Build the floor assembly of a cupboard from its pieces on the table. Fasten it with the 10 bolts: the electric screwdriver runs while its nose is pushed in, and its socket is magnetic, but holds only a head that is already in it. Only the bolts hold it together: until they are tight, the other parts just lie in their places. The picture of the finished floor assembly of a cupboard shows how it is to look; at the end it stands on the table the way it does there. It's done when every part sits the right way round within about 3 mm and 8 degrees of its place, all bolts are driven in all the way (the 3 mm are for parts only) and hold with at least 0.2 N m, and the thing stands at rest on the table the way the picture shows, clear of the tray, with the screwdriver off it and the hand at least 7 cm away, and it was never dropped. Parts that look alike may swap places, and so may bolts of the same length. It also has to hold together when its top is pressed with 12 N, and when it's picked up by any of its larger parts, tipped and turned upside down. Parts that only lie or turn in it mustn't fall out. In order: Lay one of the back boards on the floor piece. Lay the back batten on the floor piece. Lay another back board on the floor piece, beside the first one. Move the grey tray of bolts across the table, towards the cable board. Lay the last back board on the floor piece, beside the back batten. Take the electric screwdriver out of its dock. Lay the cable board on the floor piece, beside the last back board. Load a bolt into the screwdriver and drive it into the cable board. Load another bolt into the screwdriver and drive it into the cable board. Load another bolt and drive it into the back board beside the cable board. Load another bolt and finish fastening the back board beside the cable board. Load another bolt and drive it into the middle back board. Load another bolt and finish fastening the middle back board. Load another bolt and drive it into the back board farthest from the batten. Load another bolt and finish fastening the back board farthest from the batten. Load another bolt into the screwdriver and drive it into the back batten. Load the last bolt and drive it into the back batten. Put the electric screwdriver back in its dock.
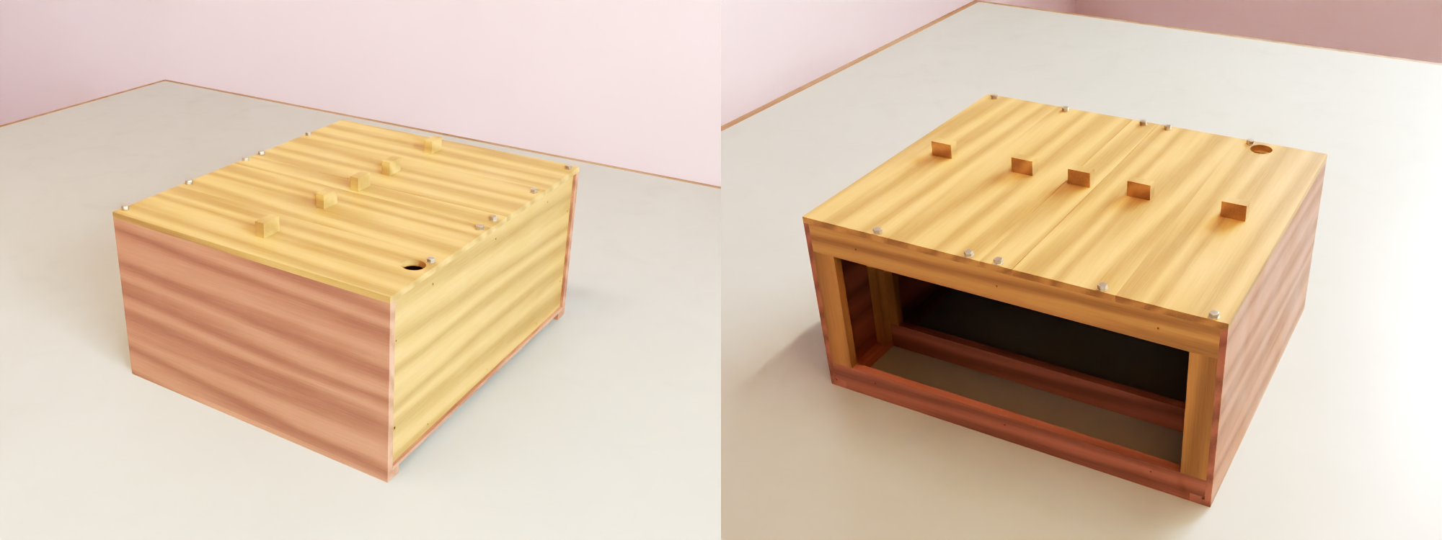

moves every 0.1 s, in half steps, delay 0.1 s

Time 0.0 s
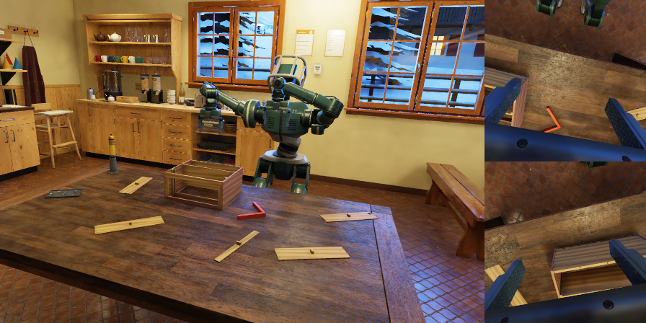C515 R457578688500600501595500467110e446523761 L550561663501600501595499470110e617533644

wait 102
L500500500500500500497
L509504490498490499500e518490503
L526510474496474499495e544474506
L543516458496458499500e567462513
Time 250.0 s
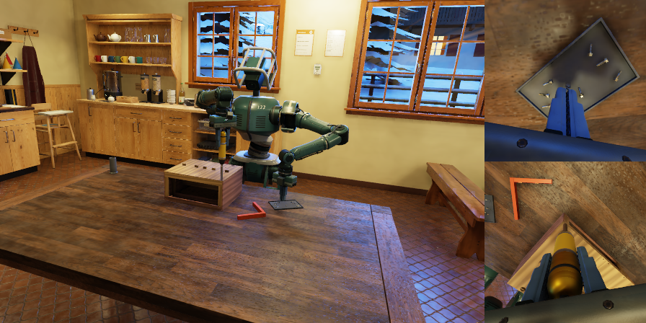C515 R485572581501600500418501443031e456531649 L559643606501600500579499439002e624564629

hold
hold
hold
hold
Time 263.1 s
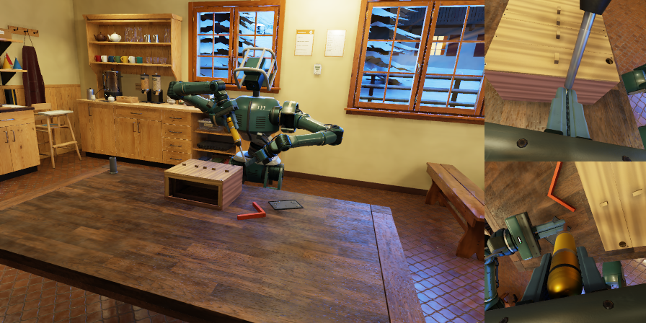C515 R495559614539589477424546547031e414522674 L511600607430559539548498588001e615563622

hold
hold
R500496500
hold
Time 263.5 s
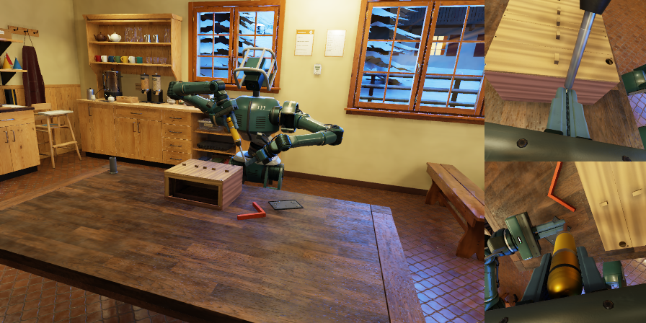C515 R495559614540589477424546547031e414522674 L511599607430559539548498588001e615563622

hold
hold
hold
hold
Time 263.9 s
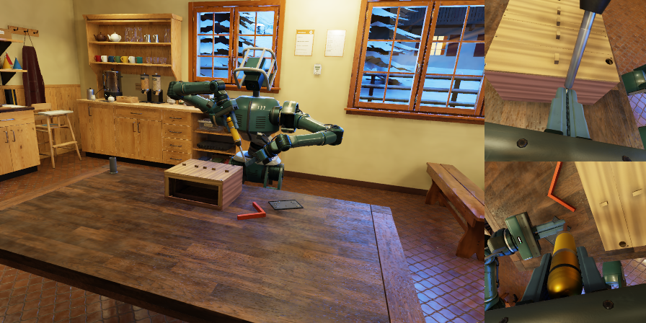C515 R495559614539589477424545547031e414522674 L511599607430559539548498588001e615563622

hold
hold
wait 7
L500502500500500500514
L500502500500500500509
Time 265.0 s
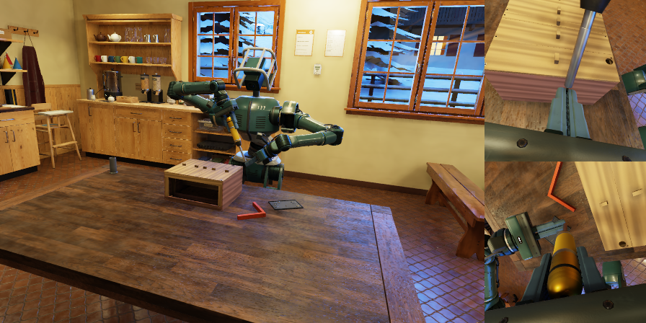C515 R495559614539589477424545547031e414522674 L511600606430559539548498588006e615563622

hold
hold
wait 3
R498494501
R495490503
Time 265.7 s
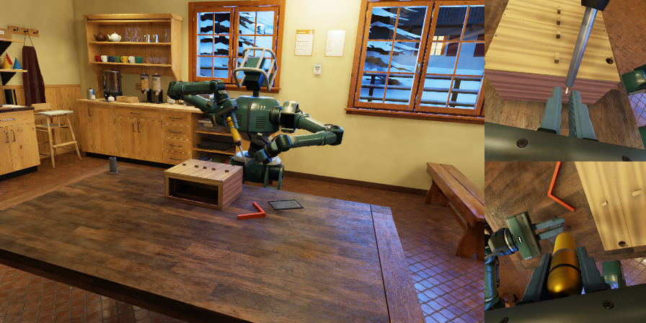C515 R495559614539589478424545547031e414522674 L511600606430559539548498588010e615563622

R491482504
R490478507
R492482521502500507500 L504500499
R496492536508500515500 L509500496501500498500
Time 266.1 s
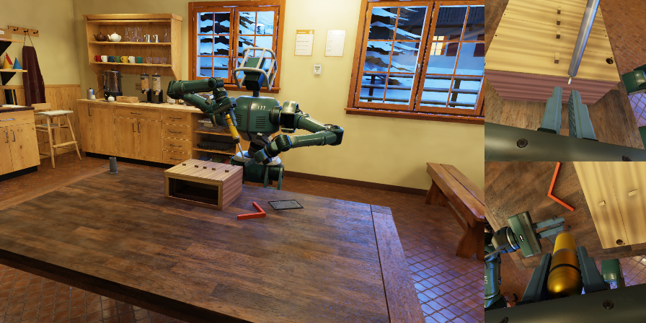C515 R493555616538590478423544547031e413521676 L511600606430559539548498588010e615563622

R502500551512500522500 L520510497506490487500
R505504562515500527500 L532524499513480475500
R505506570516500530500e530456503 L544538498521468462500
R504506574516500530500 L554546499526456453500
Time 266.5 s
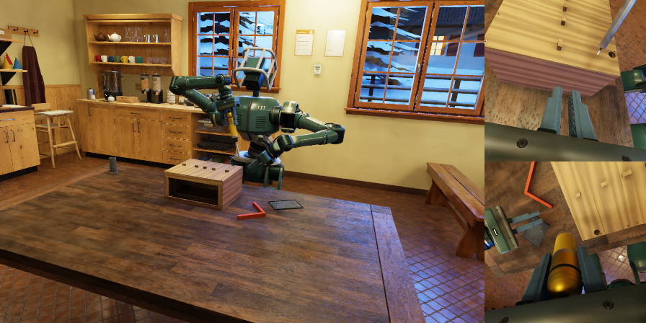C515 R494557628520597488417523551031e418513676 L517605606435567536534483593010e618561623

R501510569516500530500 L559550498527448449500
R499514560515500527500 L561550499525444449500
R499520539510500517500 L563550497523442450500
R500524521504500507500 L565548498518440451500
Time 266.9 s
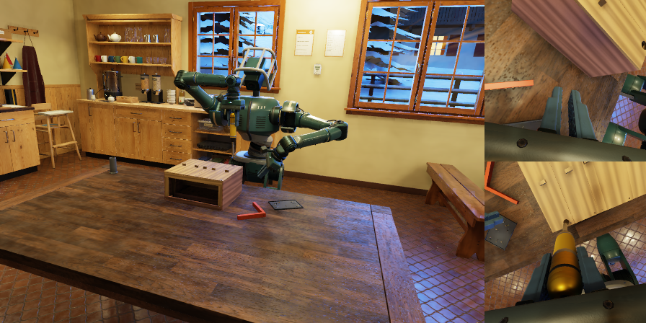C515 R494561641501600498415502552031e424508675 L529615605450583527485462591010e622557626

R500516508 L563548497516436452500e512480510
R499504502e501500498 L561550497513434456500
R500498500500500500500 L563550497508432459500e509490507
L563550497504430457500
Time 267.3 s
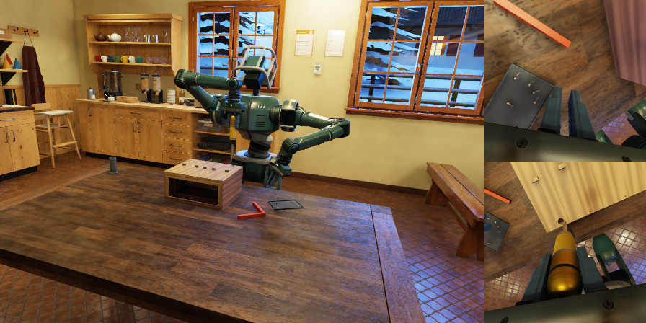C515 R494563642500600499415500552031e424508675 L543627604470594516434467567010e625555628

L562544495499428460500
L563550497498428464500
L559546496494434469500
L552544498491442473500
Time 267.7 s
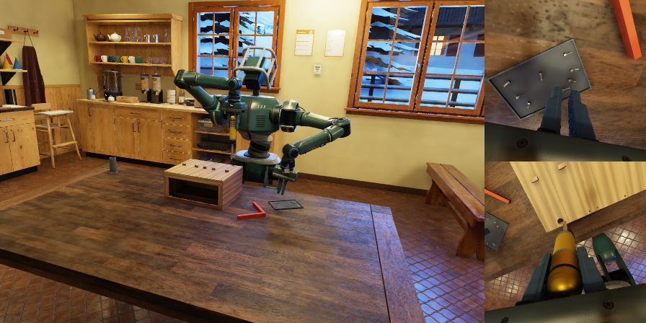C515 R494563642500600499415501552031e424507675 L556637602490599504404490525010e626555629

L535540500493460481500
L516532501496480493500
L506518502
hold
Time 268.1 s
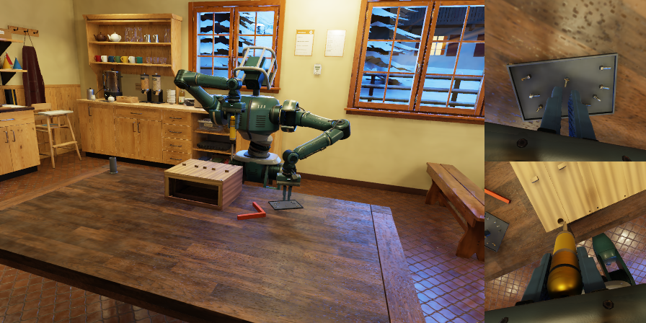C515 R494563642500600499415501552031e424507675 L561644602498600499400498506010e625557629

hold
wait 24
R500500500 L500502500
R499512502 L500512500
R499524502 L498522499
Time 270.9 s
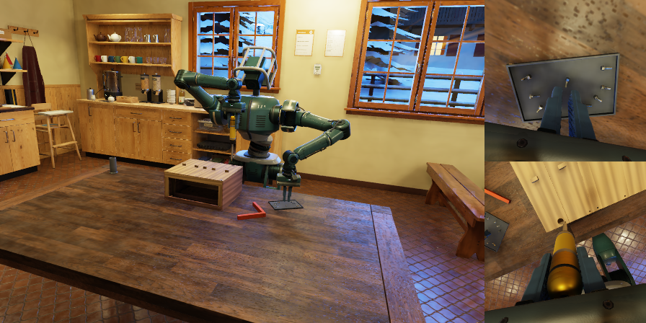C515 R494563642500600499415501552031e424508674 L561644602498600499400498506010e625557628

R499524502 L498522499
R499518502 L498518499
R499512502 L498516499
R502508501 L500514500
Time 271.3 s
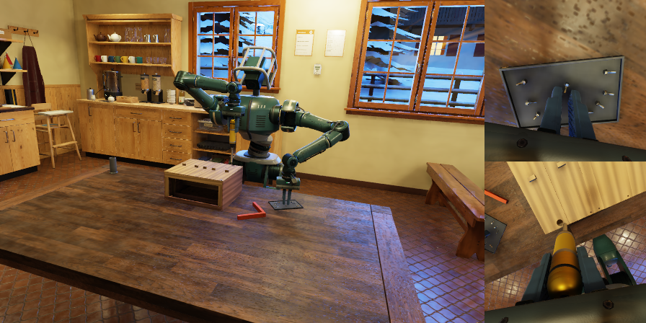C515 R494568642500600499415501552031e423509674 L561648602498600499400498506010e624559627

R502504501
hold
L500504500501498498500
hold
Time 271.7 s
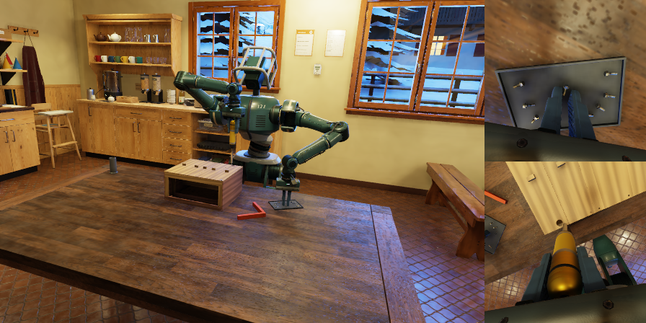C515 R494569642500600499415501552031e424509673 L561649602498600499400498506010e623559627

L502504501500500500500
hold
hold
hold
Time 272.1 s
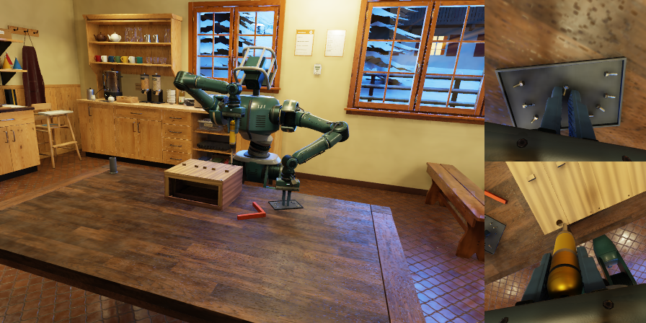C515 R494569642500600499415501552031e423509673 L561649602499600499400499506010e623559627

L502504501500500500490
R500500500
R501500498 L500504500
R501500496
R503500497
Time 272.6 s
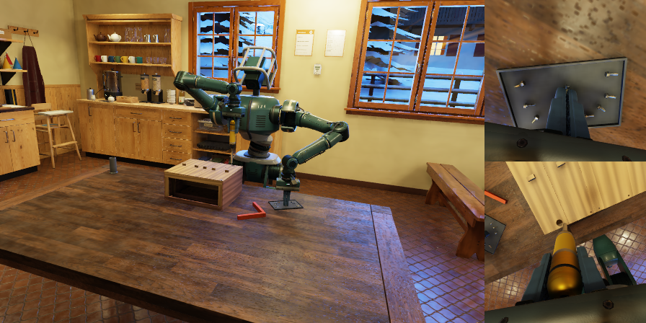C515 R494569642500600499415500552031e424509673 L561649602499600499400499506002e624559627

R504500501500500500500
R501498504
R497496503
R494496500
